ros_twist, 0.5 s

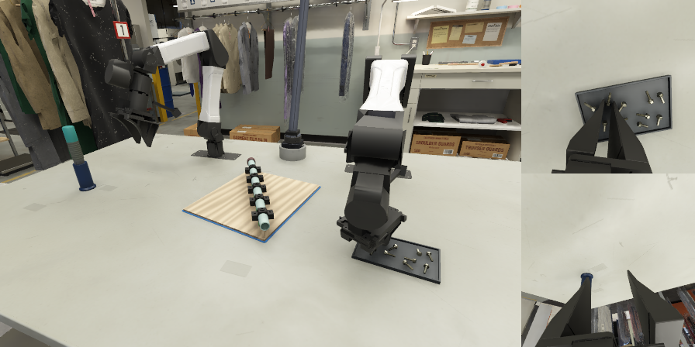R 313 -402 127, 40 -13 -91, 30 95 0, 61. L 450 315 16, -16 9 -98, 50 86 0, 14. Camera 971 268 381, -84 -35 -41, -37 93 -4

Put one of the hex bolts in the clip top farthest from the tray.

right_twist: {linear: {x: 0.000, y: 0.000, z: 0.000}, angular: {x: 0.00, y: 0.00, z: 0.00}}
right_gripper: {position: 0.061}
left_twist: {linear: {x: 0.000, y: 0.001, z: 0.001}, angular: {x: 0.00, y: 0.00, z: 0.00}}
left_gripper: {position: 0.000}
